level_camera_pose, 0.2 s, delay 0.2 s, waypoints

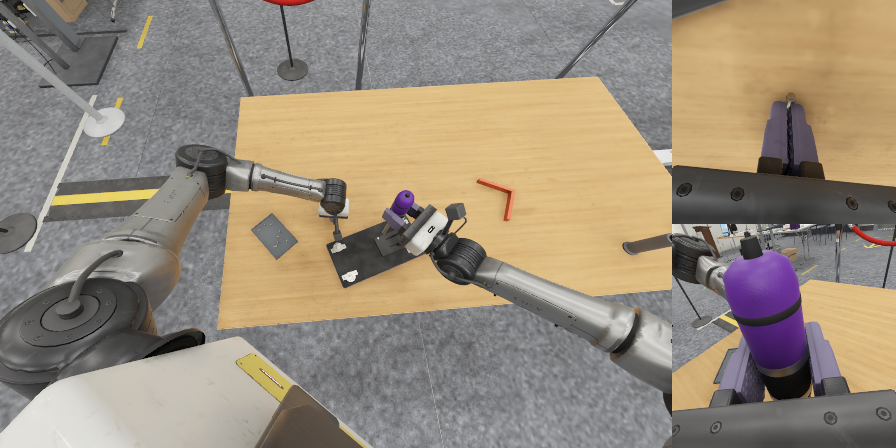R 133 459 218, -72 0 69, 69 -1 72, 36. L -7 737 321, 0 100 5, -100 0 6, 2. Base. Head 34 68. Camera 1510, 0 93 37, 100 0 0
R533615305428500569569499572036 L498684330500600505400500506002 B500500500 E500500

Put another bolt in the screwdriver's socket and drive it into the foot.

R533614305428500569569499572000 L498684330500600506400500506000 E499500
